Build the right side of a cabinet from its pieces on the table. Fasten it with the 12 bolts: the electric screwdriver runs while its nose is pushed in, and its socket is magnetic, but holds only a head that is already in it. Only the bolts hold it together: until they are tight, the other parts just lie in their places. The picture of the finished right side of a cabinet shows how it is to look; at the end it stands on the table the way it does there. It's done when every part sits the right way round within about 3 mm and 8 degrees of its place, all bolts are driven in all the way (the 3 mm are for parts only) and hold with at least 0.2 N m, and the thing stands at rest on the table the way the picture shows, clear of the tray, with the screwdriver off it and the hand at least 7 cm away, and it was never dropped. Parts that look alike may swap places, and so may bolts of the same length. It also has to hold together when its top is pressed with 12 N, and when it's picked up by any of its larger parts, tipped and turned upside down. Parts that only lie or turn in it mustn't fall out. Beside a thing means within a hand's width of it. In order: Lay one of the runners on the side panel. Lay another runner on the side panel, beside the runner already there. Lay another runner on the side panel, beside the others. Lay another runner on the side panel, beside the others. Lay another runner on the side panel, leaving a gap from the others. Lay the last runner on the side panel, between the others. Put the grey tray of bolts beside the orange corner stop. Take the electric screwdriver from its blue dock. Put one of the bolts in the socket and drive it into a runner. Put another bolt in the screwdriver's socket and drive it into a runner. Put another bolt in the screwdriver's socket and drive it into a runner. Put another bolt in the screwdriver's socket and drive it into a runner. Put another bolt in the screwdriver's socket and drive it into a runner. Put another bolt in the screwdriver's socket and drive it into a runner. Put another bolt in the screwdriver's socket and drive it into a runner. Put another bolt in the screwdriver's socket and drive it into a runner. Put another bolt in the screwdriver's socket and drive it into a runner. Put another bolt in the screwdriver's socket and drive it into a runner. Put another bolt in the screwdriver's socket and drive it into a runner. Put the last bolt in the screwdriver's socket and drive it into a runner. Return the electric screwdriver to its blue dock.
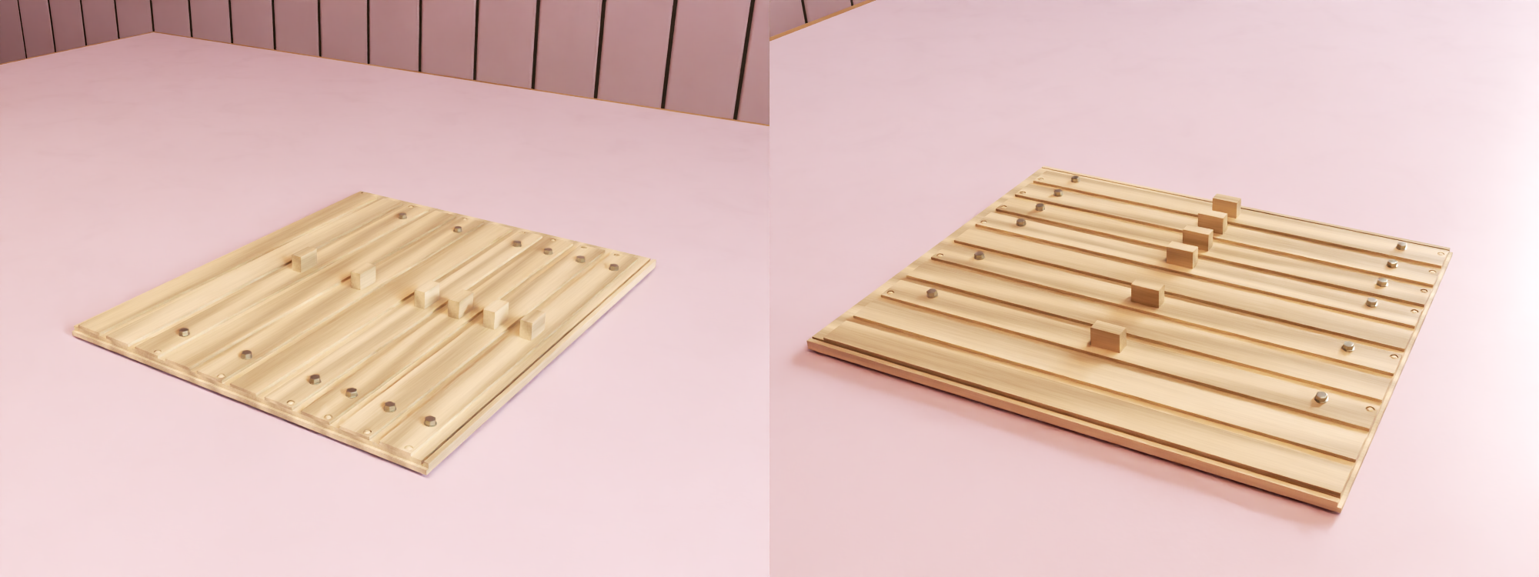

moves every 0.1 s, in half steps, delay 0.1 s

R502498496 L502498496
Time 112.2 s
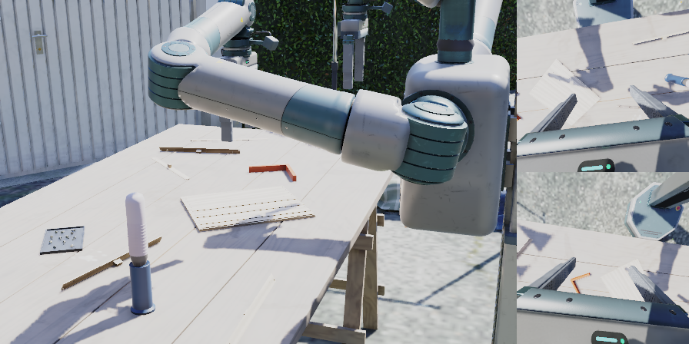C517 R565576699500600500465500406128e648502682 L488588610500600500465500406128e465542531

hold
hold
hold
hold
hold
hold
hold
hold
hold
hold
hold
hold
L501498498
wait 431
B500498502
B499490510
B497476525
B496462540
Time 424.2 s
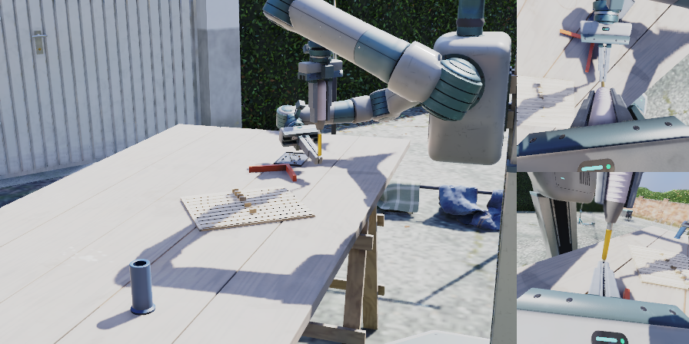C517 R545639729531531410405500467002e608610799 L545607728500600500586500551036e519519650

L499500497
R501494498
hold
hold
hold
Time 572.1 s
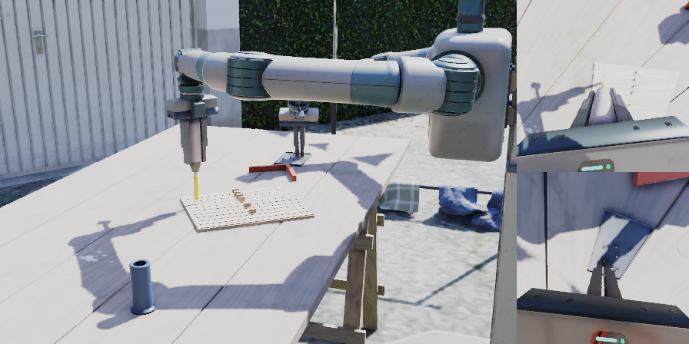C517 R535653799504595531401499515005e610580810 L456623678500600501586500551035e496553602

L506498501
L503498504
L500498504
L497496501
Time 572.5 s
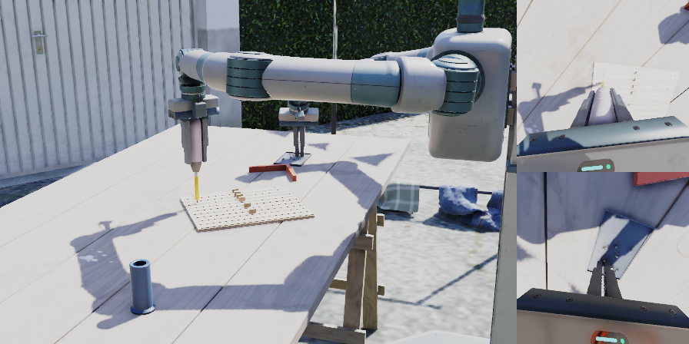C517 R535653799504595531401500515005e610580810 L456623678499600501586500551035e496553602

L497494496
L498494495
L500494491
L504496493
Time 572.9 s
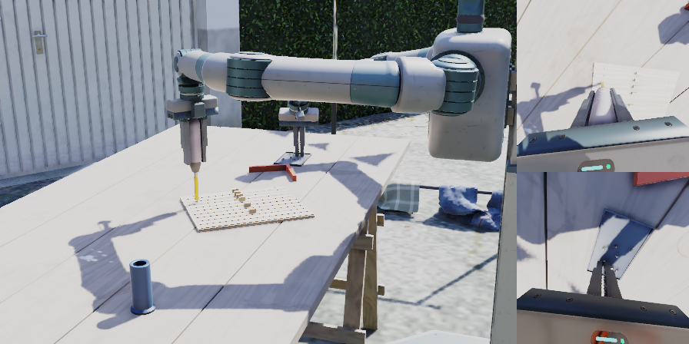C517 R535653799504595531401500515005e610580810 L455623678500600501586499551035e496554603

L506496496
hold
L504496502
L501496503
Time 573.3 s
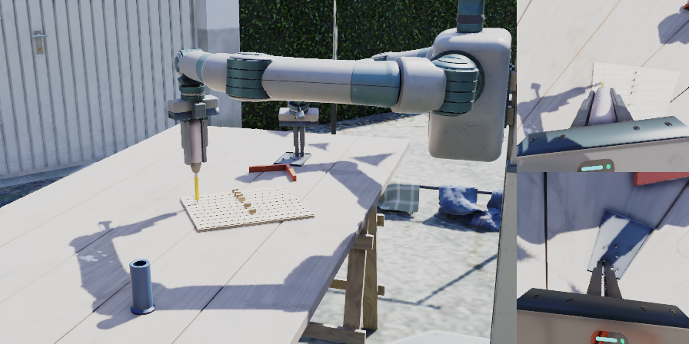C517 R535653799504595531401500515005e610580810 L456624678500600501586500551035e496554601

L499496502
L498496499
L500496496
L500494496
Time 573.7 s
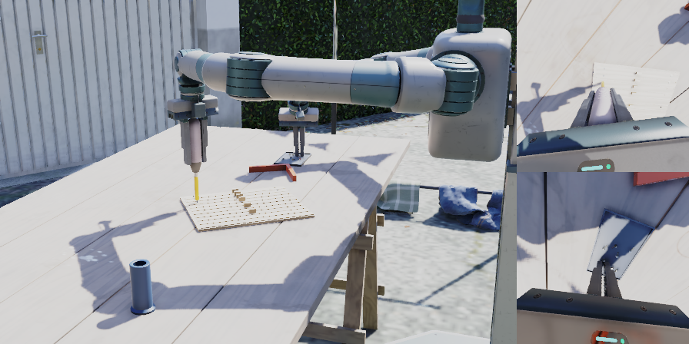C517 R535653799504595531401500515005e610580810 L456624678500600501586500551035e496554602

L503494495
hold
L504498497
hold
